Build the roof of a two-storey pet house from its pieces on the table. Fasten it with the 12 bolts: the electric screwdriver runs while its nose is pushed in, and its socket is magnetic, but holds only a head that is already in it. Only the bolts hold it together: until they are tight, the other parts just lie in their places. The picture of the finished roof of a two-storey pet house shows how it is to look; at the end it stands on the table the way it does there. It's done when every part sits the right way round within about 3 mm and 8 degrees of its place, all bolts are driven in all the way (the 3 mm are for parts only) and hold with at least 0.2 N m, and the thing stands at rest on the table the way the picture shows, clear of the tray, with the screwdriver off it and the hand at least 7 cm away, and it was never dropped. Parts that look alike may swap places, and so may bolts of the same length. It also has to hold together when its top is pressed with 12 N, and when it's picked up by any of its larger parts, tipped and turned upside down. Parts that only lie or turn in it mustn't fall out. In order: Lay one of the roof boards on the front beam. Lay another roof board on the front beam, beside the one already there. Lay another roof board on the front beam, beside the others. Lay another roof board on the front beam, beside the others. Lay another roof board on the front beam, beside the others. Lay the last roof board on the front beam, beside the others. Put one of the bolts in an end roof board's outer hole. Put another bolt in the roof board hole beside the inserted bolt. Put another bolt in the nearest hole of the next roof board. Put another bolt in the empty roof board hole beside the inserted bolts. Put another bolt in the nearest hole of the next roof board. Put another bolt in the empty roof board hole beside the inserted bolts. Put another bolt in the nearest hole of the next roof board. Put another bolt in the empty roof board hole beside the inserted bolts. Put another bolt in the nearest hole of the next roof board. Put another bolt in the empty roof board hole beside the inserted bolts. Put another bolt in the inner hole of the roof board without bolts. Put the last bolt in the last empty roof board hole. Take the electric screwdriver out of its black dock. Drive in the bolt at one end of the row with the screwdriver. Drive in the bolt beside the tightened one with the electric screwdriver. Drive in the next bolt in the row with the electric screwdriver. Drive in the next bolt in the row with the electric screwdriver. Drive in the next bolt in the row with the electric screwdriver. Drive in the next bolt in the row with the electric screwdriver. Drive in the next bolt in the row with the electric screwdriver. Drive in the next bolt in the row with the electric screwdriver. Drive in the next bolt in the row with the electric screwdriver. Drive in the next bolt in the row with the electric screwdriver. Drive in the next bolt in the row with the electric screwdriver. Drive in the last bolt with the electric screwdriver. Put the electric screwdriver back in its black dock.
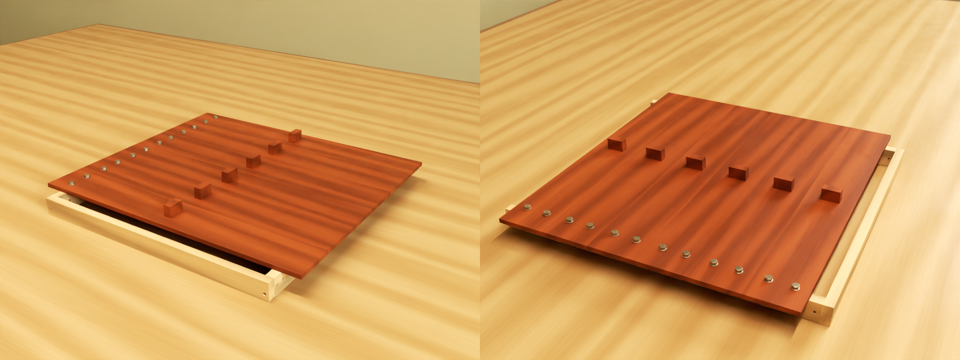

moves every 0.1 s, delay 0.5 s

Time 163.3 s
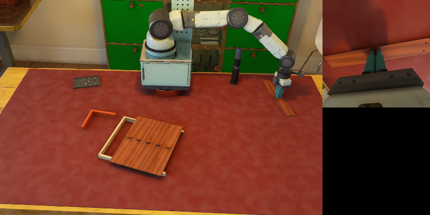C540 R654777603500600501516500401007e589675628

R456494468500486501500
R456496468500483501500
R455497467500480500500
R455496469500479500500
R455495472500478500500
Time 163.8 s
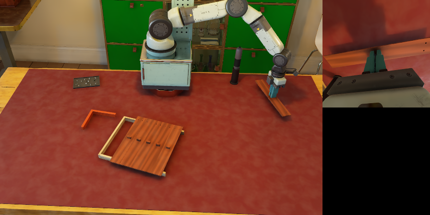C540 R641769592501600500524500403007e586658624

R454496473500478500500
R453497473500479500500
R451498473500478501500
R450499474500478501500
R452500476501479500500
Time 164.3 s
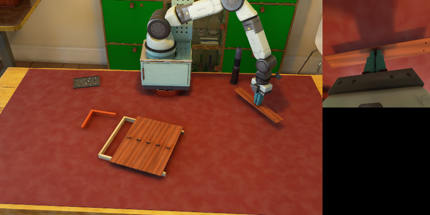C540 R617766574501600500554499416007e578644608

R452499475501479500500
R450499476500478500500
R450498478500478500500
R450498480500479501500
R450497480500479501500
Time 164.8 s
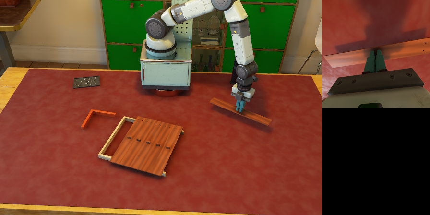C540 R592765560501600499583499444007e565635590

R450497482500479500500
R447498482500478500500
R448498485500478500500
R448498487501478500500
R449498488501479501500
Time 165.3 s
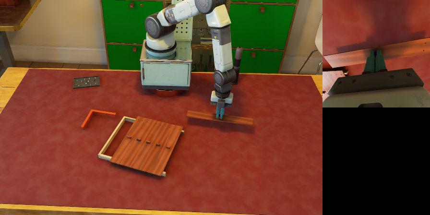C540 R565764547501600500598499482007e547630572

R447498487500478501500
R449498487500479500500
R448498488500479500500
R447497489500478500500
R448497490500478500500
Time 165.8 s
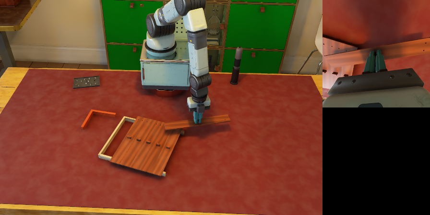C540 R541763539501600500598499518007e524627561

R447497492500478500500
R446496494500479500500
R444497494500480500500
R444500494500480501500
R446502496500483501500
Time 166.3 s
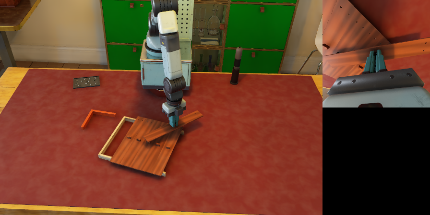C540 R513762532500600500583500555007e499626557

R448502497500486500500
R449502497500489500500
R450504498500492500500
R458508498500495500500
R467512499500497500500
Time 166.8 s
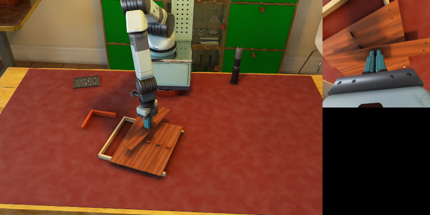C540 R480761528500600500552500585007e472628560

R481513499
R491514500
R499509500
hold
hold
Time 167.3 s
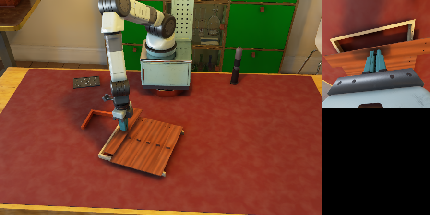C540 R454763526500600500535500594007e452634567

R500500500
hold
hold
hold
hold
